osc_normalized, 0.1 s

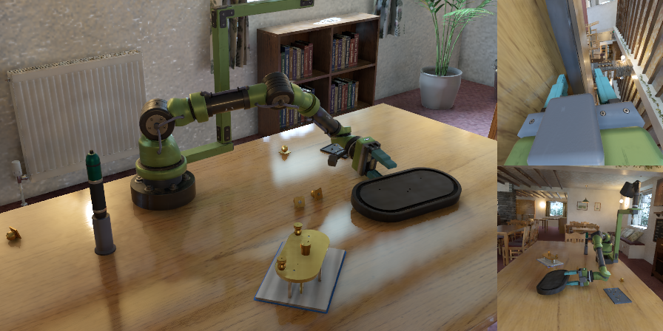R 332 493 43, 97 -14 -18, 18 -3 98, 54. Camera 1268 -612 718, -74 52 -42, 58 81 -2

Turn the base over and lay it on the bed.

[0.041, -0.006, -0.003, 0.000, 0.000, 0.000, -0.15]
